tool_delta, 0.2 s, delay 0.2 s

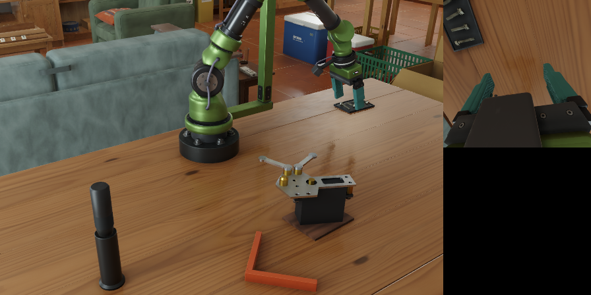R 386 557 1404, 24 96 12, 43 1 -90, 88. Camera 647, 0 46 89, 100 0 0

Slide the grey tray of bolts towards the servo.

R558434532502506494500
